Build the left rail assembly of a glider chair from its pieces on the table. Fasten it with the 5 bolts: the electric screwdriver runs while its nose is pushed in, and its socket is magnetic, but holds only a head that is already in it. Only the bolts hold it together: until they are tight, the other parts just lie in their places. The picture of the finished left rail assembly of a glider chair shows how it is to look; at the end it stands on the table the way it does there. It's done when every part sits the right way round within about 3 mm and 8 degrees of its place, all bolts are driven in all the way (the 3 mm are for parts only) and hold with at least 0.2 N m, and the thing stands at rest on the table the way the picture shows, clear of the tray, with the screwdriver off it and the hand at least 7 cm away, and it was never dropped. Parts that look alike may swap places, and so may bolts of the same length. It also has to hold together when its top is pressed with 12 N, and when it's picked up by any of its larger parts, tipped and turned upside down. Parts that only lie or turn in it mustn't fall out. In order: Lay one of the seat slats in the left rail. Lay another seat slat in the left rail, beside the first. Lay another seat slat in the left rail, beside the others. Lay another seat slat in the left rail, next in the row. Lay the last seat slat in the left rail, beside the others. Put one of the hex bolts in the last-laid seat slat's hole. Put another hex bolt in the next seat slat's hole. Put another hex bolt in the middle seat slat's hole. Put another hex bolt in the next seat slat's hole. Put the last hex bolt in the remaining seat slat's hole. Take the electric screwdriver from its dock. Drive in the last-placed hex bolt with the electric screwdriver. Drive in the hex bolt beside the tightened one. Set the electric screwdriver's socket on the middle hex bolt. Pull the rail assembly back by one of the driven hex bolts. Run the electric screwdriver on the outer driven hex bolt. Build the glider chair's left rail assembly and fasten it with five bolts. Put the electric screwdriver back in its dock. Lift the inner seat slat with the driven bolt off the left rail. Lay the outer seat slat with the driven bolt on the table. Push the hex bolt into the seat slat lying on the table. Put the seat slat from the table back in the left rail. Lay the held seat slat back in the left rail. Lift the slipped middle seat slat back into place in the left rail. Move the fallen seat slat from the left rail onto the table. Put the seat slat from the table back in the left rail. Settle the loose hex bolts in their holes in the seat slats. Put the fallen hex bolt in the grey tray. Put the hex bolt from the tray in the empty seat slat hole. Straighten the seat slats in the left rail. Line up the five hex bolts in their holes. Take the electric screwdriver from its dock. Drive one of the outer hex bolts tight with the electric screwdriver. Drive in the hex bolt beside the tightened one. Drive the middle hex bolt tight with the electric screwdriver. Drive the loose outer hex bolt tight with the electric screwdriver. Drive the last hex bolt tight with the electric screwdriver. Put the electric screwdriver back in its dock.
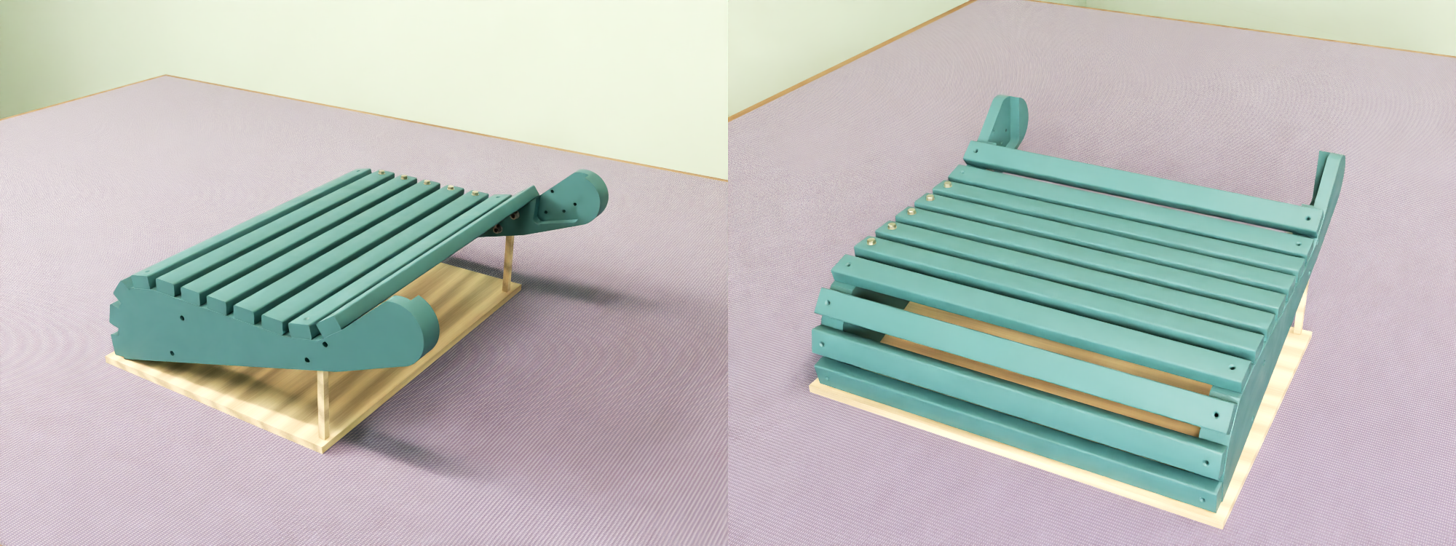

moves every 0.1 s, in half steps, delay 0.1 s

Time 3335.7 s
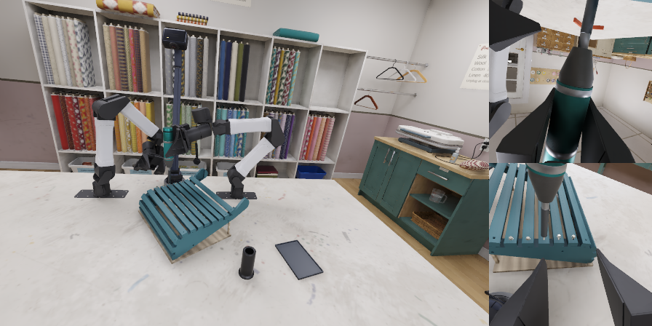C522 R413602467538543418425463446062 L423577458417523449551493414037

hold
hold
hold
hold
hold
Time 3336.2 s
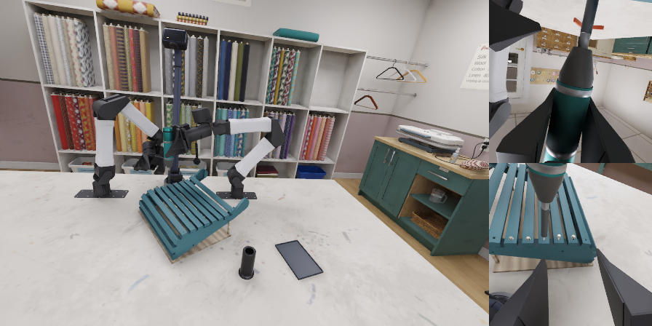C522 R413602467538543418425463446062 L423577458417523449551493414037

hold
hold
hold
hold
hold
